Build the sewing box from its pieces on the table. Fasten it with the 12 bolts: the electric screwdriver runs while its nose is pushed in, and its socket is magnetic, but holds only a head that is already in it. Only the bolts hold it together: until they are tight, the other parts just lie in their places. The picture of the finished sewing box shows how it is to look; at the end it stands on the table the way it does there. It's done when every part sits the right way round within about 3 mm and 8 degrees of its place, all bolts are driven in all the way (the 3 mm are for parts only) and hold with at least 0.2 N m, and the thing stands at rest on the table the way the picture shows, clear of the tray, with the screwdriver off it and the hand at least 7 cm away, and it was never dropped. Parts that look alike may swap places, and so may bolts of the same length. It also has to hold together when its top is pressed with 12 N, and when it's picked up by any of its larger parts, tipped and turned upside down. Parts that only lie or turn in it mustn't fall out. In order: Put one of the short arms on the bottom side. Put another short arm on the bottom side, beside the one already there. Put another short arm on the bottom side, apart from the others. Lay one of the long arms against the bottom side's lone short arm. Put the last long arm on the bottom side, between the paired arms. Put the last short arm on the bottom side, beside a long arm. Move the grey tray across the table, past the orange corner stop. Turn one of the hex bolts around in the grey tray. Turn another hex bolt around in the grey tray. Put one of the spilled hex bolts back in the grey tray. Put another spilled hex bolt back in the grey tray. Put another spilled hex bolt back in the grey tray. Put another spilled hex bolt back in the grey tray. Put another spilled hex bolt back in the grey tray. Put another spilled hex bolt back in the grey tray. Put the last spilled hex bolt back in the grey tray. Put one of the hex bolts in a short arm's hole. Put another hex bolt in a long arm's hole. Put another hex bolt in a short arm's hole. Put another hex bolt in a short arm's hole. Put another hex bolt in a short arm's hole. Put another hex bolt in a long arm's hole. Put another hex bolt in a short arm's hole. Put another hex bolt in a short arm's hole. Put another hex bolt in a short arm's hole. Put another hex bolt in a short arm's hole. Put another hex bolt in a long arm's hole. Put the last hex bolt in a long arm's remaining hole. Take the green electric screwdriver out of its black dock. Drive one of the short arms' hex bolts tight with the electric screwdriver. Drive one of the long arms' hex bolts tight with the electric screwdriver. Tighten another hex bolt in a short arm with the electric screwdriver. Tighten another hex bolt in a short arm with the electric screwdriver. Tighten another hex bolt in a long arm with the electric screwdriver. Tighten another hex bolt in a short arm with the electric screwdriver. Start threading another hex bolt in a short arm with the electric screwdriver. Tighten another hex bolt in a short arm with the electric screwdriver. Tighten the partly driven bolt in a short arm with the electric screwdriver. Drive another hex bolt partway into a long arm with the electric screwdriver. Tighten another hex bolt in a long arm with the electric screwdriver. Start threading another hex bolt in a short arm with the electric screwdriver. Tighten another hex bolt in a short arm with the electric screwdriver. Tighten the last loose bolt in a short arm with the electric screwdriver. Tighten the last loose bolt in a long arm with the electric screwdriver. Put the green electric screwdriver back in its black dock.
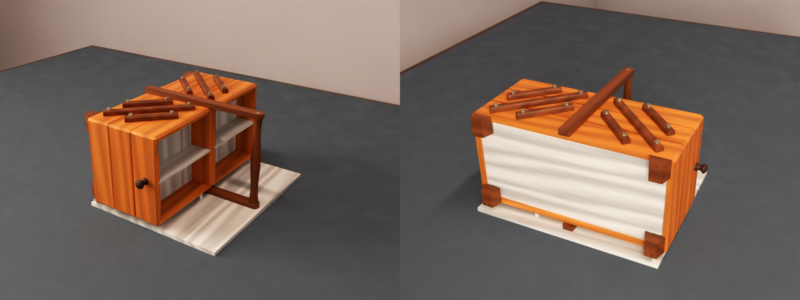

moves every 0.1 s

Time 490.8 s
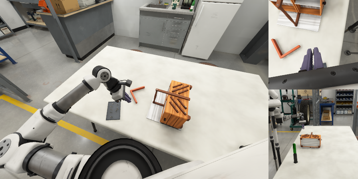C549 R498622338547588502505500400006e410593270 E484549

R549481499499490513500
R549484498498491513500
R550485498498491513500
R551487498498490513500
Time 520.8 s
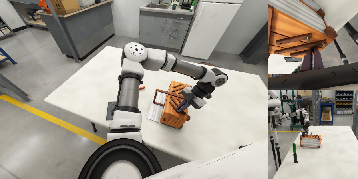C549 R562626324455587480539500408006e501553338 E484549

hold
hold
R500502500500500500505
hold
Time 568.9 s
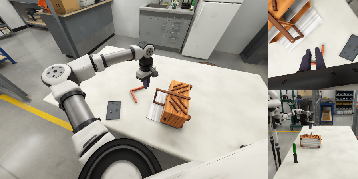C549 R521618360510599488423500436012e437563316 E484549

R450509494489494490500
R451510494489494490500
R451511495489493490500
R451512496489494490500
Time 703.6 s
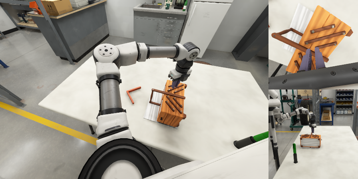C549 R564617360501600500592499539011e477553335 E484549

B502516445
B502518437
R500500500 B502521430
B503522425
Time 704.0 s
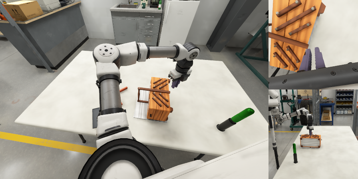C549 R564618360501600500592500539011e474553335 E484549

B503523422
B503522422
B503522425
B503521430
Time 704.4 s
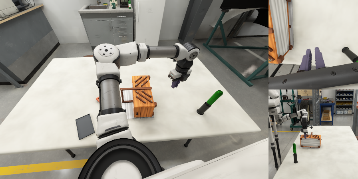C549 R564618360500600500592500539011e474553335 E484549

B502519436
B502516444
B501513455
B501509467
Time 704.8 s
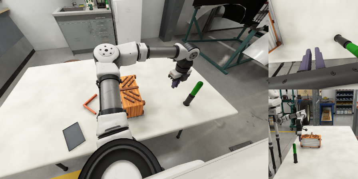C549 R564618360500600500592500539011e477553335 E484549

B501506479
hold
hold
hold
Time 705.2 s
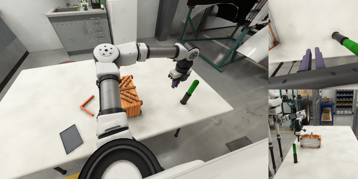C549 R564617360501600500592500539011e477553335 E484549

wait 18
R500500500500500500540
R500497500500500500540
R501493500500500500540
R502487501500501500540
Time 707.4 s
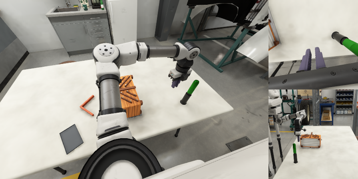C549 R564616360501600500592499539019e477552335 E484549

R505481501500502500540
R512475502500502500540
R520472502500503500532
R531472504500504501500
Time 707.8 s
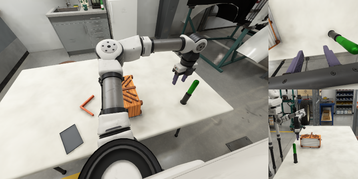C549 R567608361501600500593499537055e482549335 E484549

R540473507500505501500
R544479507500505500500
R543488505501504500500
R538496504501504500500
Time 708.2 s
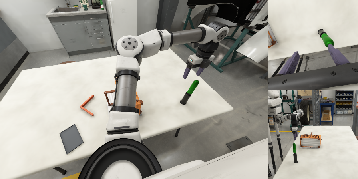C549 R585598364500600500595500530080e500547335 E484549

R533501504
R525505504500502499500
R519508503500502499500
R510508502
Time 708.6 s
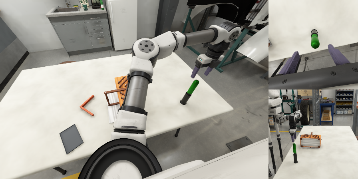C549 R597600365500600500597500526080e512549335 E484549

R505507500
hold
hold
hold
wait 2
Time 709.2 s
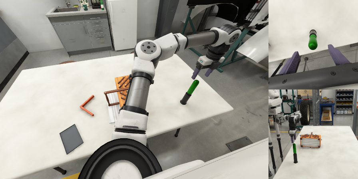C549 R598601365500600500597500526080e513550335 E484549

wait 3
R500501500500500500476
R500503500
R500507500
R499512500
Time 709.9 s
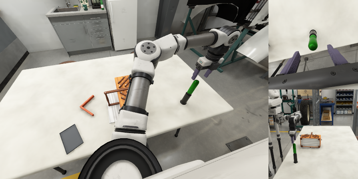C549 R598603365500600500597500526069e513550335 E484549

R499517500
R499522500
R500526500
R500527501
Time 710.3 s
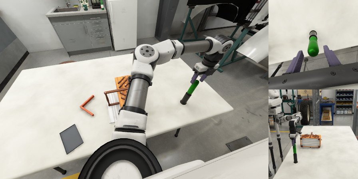C549 R598613365500600500597500526056e512554337 E484549

R500526501
R500526500
R500525500
R500521500
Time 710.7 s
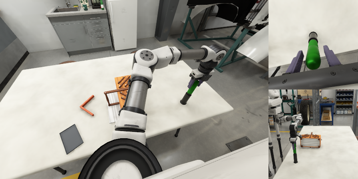C549 R598623365500600500597500526056e512559338 E484549

R500517500
R500512500
R500508500
hold
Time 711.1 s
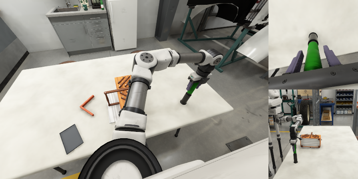C549 R598628365500600500597500526056e512562338 E484549

R500501500
R500500500500500500460
R500500500500500500460
R500500500500500500460
hold
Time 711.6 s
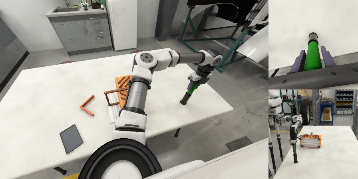C549 R598628365500600500597500526035e512562338 E484549

R500500500500500500460
R500500500500500500490
R500500500500500500490
R500500500500500500490
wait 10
R501499500
R501496499
R501490499
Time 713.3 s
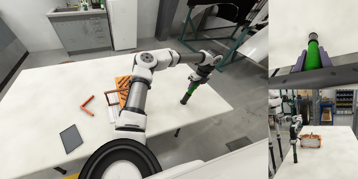C549 R598628365500600500597500526032e512562338 E484549

R500482500
R500473500
R500467500
R500460499
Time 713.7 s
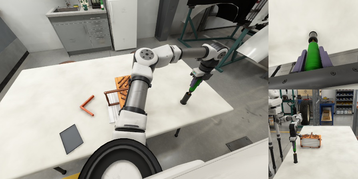C549 R598620365500600500597500526032e512557337 E484549

R499453500
R499447500
R499444500
R500446500
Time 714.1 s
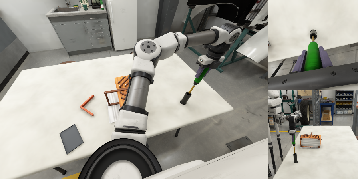C549 R597597365500600500597500526032e513548334 E484549

R500450500
R500456500
R500462500
R501467500
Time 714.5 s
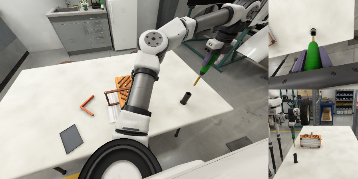C549 R597581365500600500597500526032e516540331 E484549

R501473500
R501481500
R501493500
R500506500
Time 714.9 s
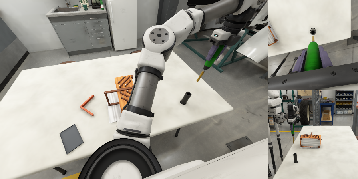C549 R598571365500600500597500526032e519537329 E484549

R499518500
R499526500
R499532499
R500534499
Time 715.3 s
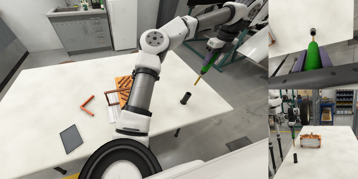C549 R598579365500600500597500526032e516541331 E484549

R499532499
R499527499
R500521500
R501516501
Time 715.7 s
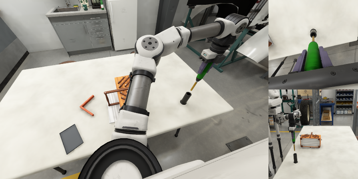C549 R597592365500600500597500526032e513546334 E484549

R501511500
R500507500
hold
hold
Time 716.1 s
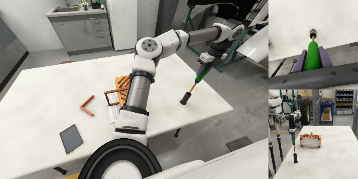C549 R598597365500600500597500526032e513547334 E484549

hold
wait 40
R500498499
R499495499
R497490500
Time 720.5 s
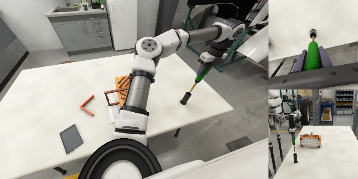C549 R598596365500600500597500526032e513547334 E484549

R494484500
R488479499
R481476497
R472475494
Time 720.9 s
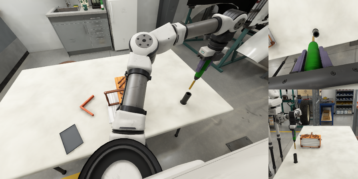C549 R592588364500600500597500526032e509543333 E484549

R464475492e464488498
R456478492
R451483492
R450486492
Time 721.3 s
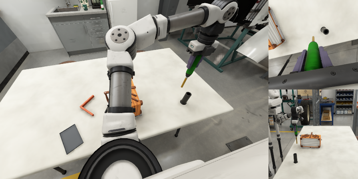C549 R576581361501600500597499526032e492538332 E484549

R451488492
R451491492
R450492492
R449493492
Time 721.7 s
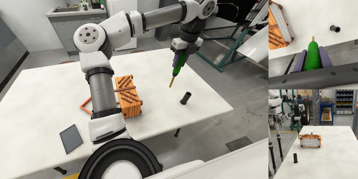C549 R553576357501600500597499526032e473536327 E484549

R448494492
R448496492e455505481
R448497491
R449499492
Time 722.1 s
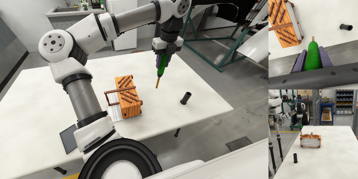C549 R535575354501600500597499526032e454537319 E484549

R449501492
R452503492
R457504492
R464506494e474513482
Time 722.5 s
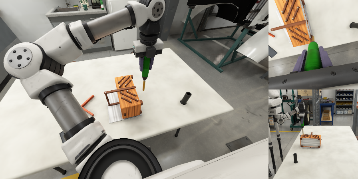C549 R515576351501600500597499526032e438540308 E484549

R471507496
R478510497
R483511498
R490510499
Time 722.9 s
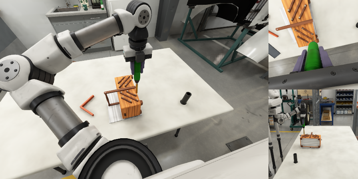C549 R504581350500600500597500526032e431545303 E484549

R496507500
R499504500
hold
hold
hold
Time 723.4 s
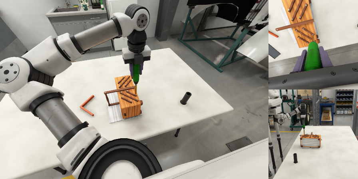C549 R504583350500600500597500526032e430546303 E484549

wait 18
R500500500
R500501502
R500503504
R499504504
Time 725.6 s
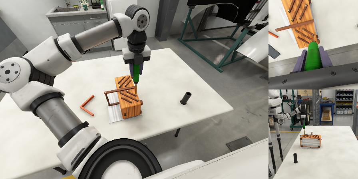C549 R504584350500600500597500526032e430547303 E484549

R499504504
R499504504
R499504503
R499503502
